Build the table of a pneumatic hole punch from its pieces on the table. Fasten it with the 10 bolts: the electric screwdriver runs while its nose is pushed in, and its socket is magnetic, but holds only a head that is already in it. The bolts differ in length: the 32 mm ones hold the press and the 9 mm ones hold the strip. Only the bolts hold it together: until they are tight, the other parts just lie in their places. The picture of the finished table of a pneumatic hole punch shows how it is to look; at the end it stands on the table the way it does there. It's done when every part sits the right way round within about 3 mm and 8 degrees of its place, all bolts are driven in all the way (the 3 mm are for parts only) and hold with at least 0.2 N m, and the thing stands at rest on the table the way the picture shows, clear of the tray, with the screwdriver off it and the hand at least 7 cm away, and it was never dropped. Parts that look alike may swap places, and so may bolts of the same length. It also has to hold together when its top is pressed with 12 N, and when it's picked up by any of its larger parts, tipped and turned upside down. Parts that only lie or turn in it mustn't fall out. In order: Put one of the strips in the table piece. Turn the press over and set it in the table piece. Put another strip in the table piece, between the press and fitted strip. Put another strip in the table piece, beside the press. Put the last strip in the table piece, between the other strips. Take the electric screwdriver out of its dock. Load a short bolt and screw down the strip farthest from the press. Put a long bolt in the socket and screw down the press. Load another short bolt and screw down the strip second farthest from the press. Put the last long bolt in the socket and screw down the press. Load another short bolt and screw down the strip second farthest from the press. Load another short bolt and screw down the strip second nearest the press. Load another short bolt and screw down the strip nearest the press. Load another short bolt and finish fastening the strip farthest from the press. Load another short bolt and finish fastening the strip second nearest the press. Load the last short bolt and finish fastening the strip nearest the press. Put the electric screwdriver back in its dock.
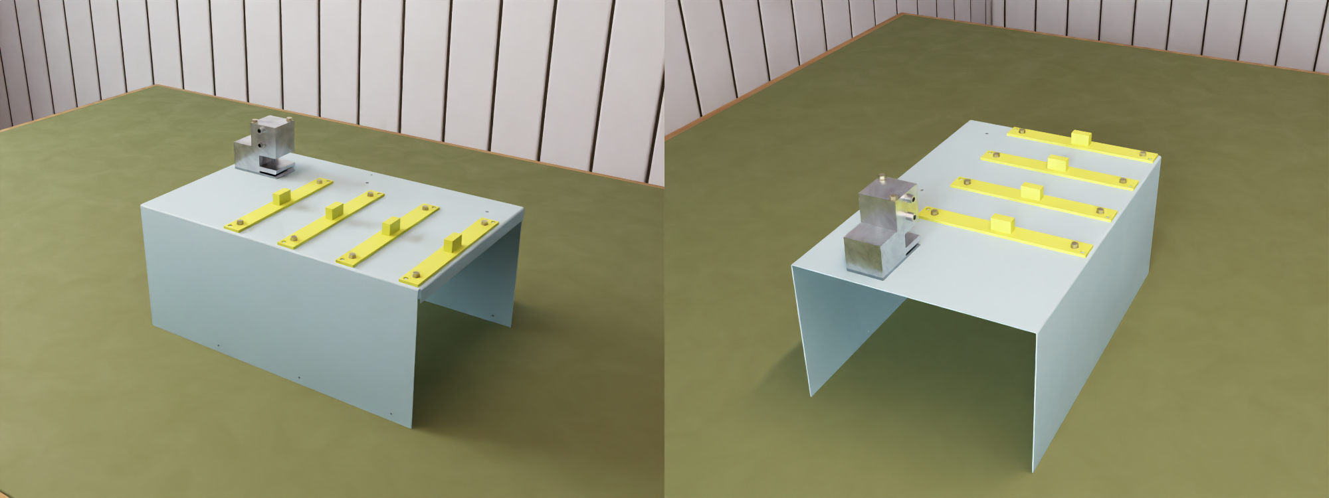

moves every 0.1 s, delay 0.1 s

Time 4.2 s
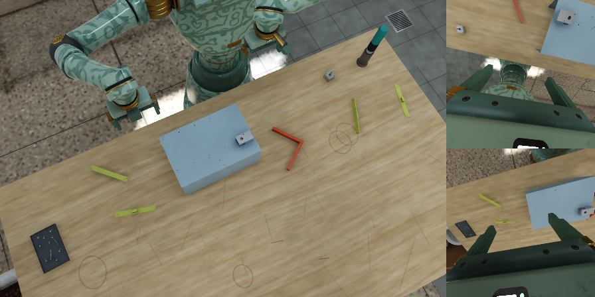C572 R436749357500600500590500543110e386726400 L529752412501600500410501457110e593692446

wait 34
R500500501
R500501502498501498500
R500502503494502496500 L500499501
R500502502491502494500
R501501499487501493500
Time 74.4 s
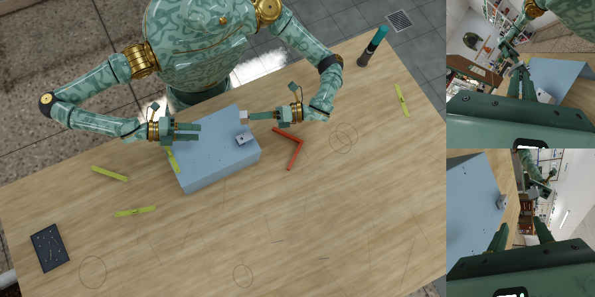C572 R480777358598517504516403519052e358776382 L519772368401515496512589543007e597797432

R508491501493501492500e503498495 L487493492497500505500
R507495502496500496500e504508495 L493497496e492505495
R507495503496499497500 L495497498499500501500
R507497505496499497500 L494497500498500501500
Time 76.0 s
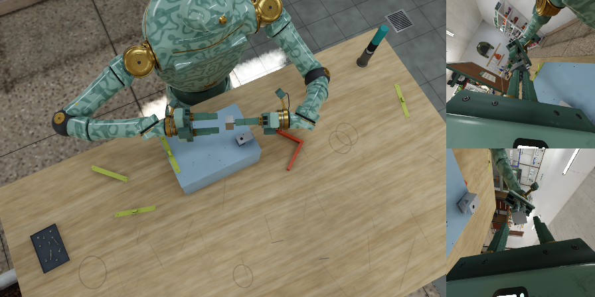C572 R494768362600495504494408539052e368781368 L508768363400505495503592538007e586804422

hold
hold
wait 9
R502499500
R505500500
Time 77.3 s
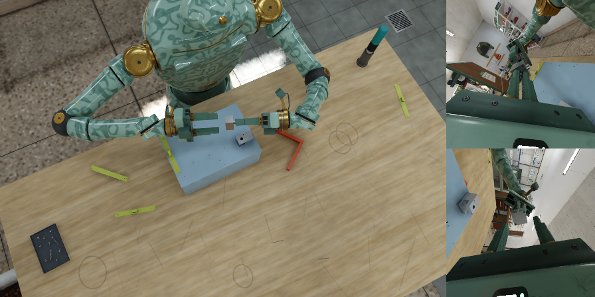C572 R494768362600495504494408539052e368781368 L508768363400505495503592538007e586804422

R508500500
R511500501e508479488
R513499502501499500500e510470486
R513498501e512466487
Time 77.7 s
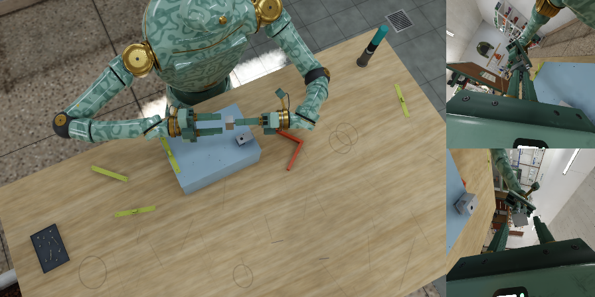C572 R499768362600495504494408539052e372773363 L508768363400505495503592538007e586804422

R510500500500500501500
R507500499
R505501500500501501500
R504500500
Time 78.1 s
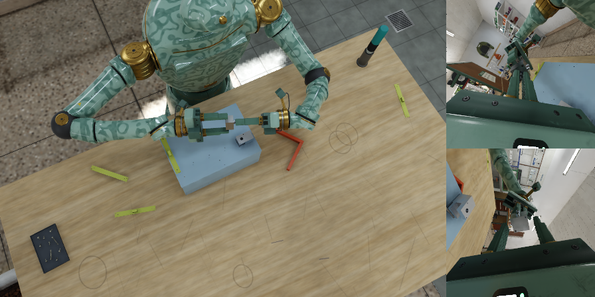C572 R503768362600495505494408538052e376765360 L508768363400505495503592538007e586804422

hold
R500500501
R500500501500500500460
R500499501500500500460
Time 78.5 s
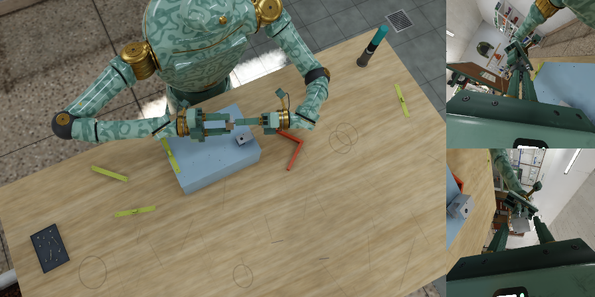C572 R504768362600496504495408538052e377764359 L508768363400505495503592538007e586804422

R500499501500500500465
hold
hold
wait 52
L499499501499500500519
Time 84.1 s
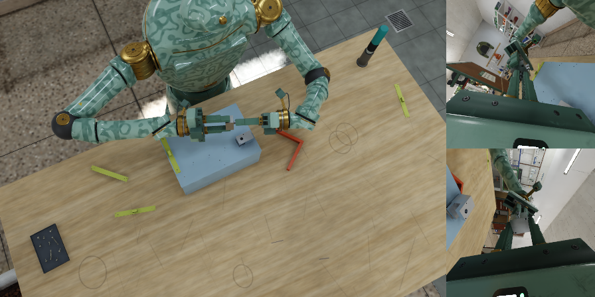C572 R504768362600496504494408538032e377764359 L508769363400506495503592538007e586804422

hold
hold
L500500500
hold
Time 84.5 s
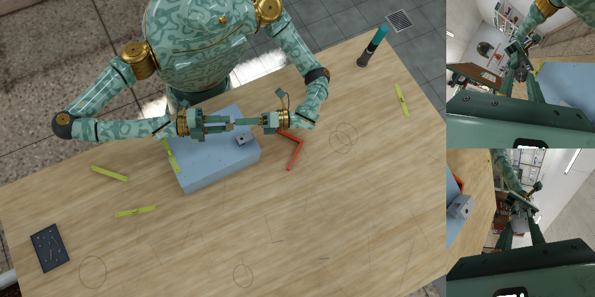C572 R504768362600496504495408538032e377764359 L508768363400506495503593537026e586804422

hold
L500499501
L503499501
L507499501
L513500501500500499500
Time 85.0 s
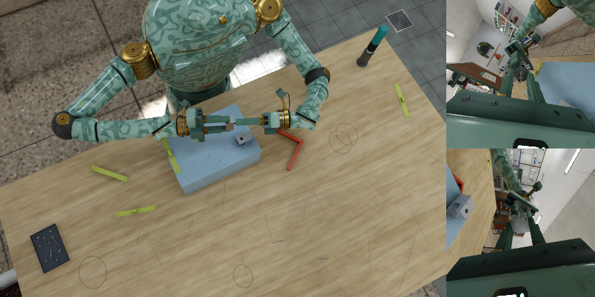C572 R504768362600496504495408538032e377764359 L509768363400506495503593537026e586804422

L519501502500499498500
L527504507500496494500
R499499501 L533507514501494489500e528486525
R497499501 L537508519501492485500
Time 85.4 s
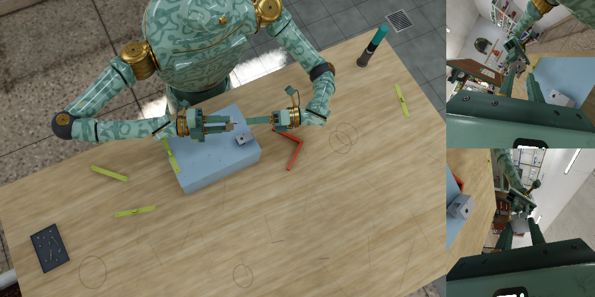C572 R504768362600496504495408538032e377764359 L519770365401512491508592538026e591802426

R494499500 L539510521500491482500
R492500500500500502500 L541511523500490480500
R491501500500500505500 L542512524500489479500
R495503501499500510500 L538511523500490480500
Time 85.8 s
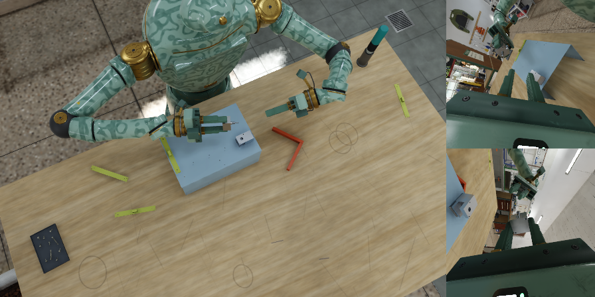C572 R501769362600500504498408538032e374765362 L539775375412541475529586542026e607792446

R500505501499500513500 L533509521501491483500
R503506500499500515500 L532509519501491484500e512479534
R506507499499500519500 L536510520500491483500
R508508499498500523500 L540511522500491481500
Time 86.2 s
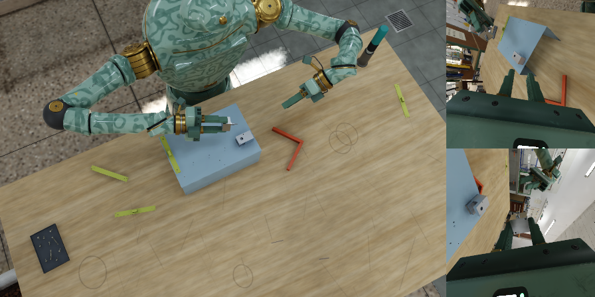C572 R501771362598518505515409539032e375752363 L551779383427559465541578547026e611785458

R509508499498500525500 L542512524501489480500
R510508499498500526500e535451507 L542512525501488479500
R510508500498500527500e537462503 L542512525501489478500
R510507500498500527500e539472499 L544512524501489478500
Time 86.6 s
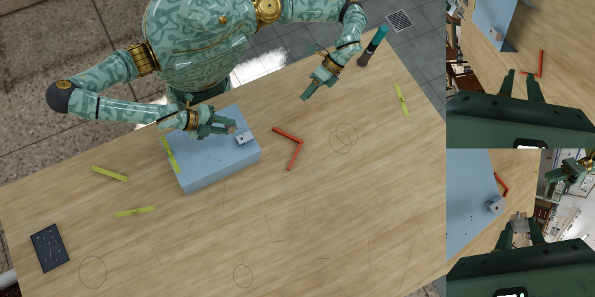C572 R506776361581558504551425542032e392725366 L572785394459579455556561556026e613775480

R509507499498500526500e540480496 L545511525501489479500
R508507499499500526500e542485494 L544509526501489479500
R508507500499500526500e546488495 L538507524500490481500
R508506501498500527500e549491496 L532506521500491485500
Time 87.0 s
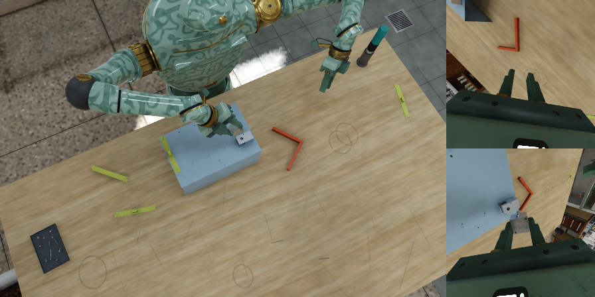C572 R510779361556583503574448542032e405719364 L589789404489587452562544565026e611769493

R508506501498500527500e552495497 L523504515501494489500
R507505500498499526500e552498498 L514501509500496493500
R506507499499499523500e548503497 L506500505500498497500
R504510500499500520500e543508497
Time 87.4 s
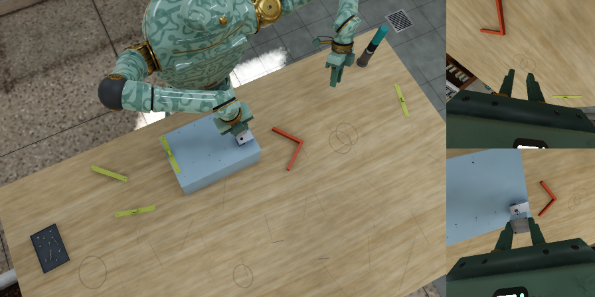C572 R513781361520598501588481544032e427716363 L598790409505587451562535570026e607764504

R503512500499500515500e532512495
R502513499499500510500e521514493
R500510500
R499507501500499501500e503509494
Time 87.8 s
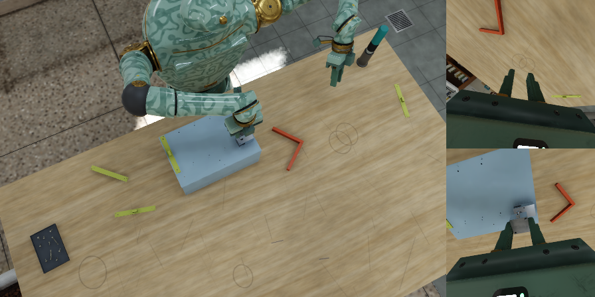C572 R515787360500600500590500544032e442721361 L598790410505587452562535571026e606764504

R499503501
R500501500500500500500 L500500500
hold
hold
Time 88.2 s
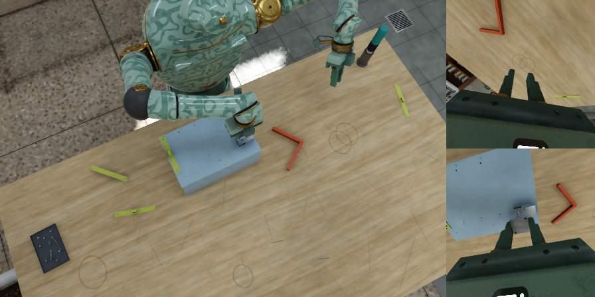C572 R515788361500600500590500544032e443723359 L598790409505587452562535571026e606764504

hold
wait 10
R500500500
R500502499
R501504499
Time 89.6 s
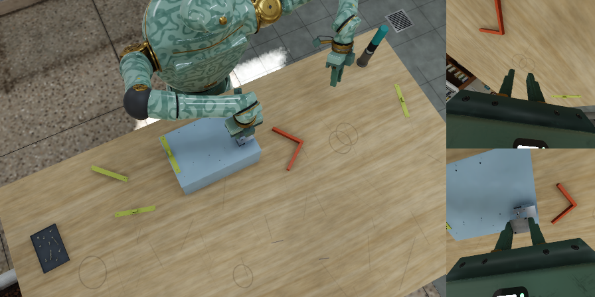C572 R515789361500600500590500544032e443723359 L598790410505587452562535571026e606764504

R501506499
R500507500
R499507500
R499505500499500500500
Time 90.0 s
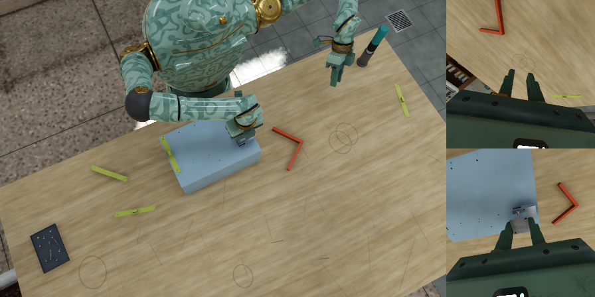C572 R515792360500600500590500544032e443725358 L598790410505587452562535571026e606764504

R500503501
hold
R500500501
hold
hold
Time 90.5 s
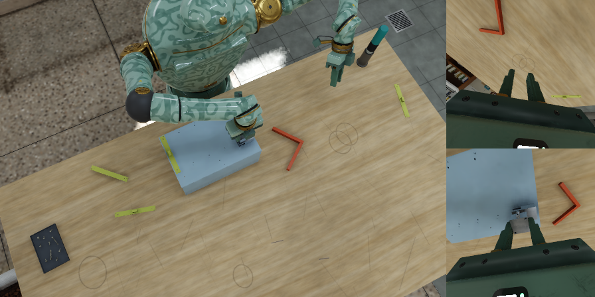C572 R515793360500600499590501544032e444725358 L598790409505587452562535571026e606764504

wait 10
R499500500
R499501500
R499502500
R499501500
R499500500
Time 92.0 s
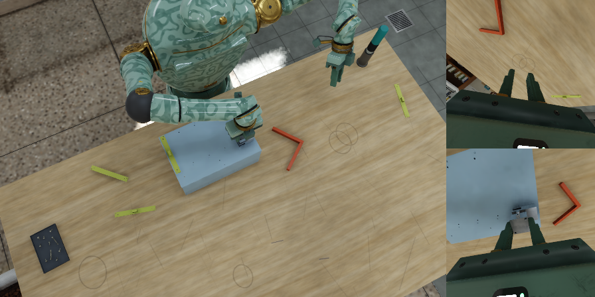C572 R515794360500600499590501544032e444725357 L598790410505587452562535571026e606764504

hold
R500500501
R499500501
R498500501
hold
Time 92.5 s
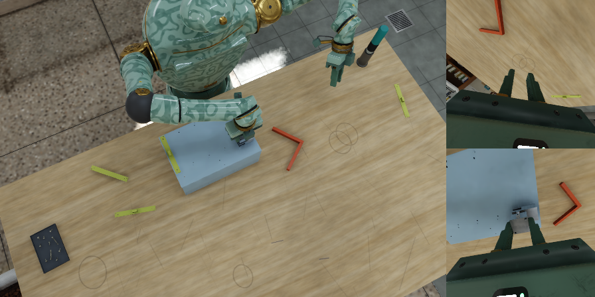C572 R515794360500600499590501544032e444726357 L598790410505587452562535571026e606764504

R500500500
R501500499
R501501500
R500502501
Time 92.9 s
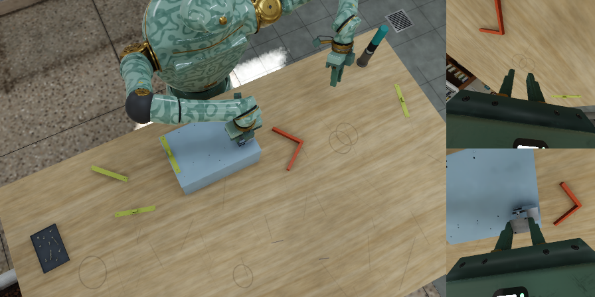C572 R515795360500600499590501544032e444726357 L598790410505587452562535571026e606764504

R499503501
R499502501
R499502501
R499502500
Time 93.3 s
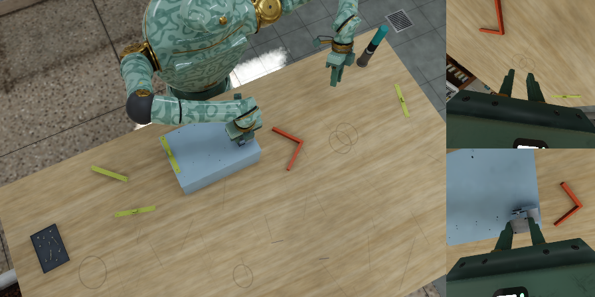C572 R515796360500600499590501544032e444726357 L598790409505587452562535571026e606764504

hold
R500500501
hold
hold
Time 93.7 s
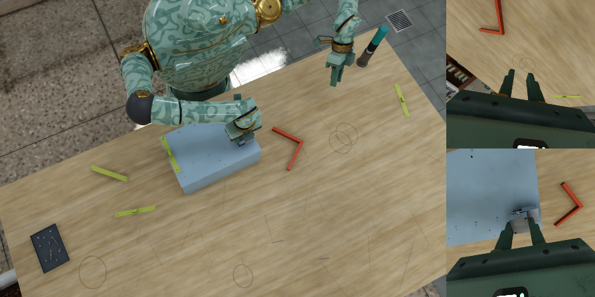C572 R515797360500600499590500544032e444727357 L598790410505587452562535571026e606764504

hold
R499499501
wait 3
R499500500
R500500500
R501500501
hold
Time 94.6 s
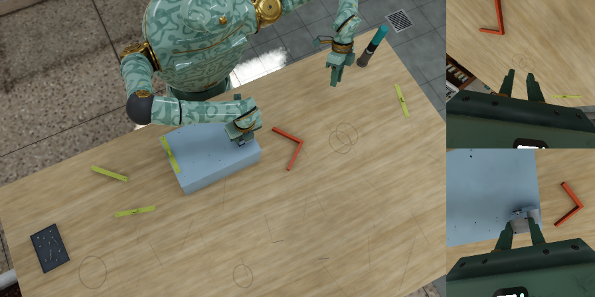C572 R515797360500600499590501544032e444727357 L598790410505587452562535571026e606764504

R500500501
hold
R499500501500500500500
R499500501
R499500500
R499500500
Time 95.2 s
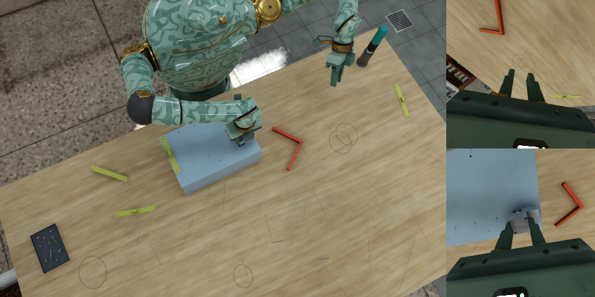C572 R515798360499600499590501544032e444727357 L598790409505587452562535571026e606764504

R500500500
hold
hold
R500500501
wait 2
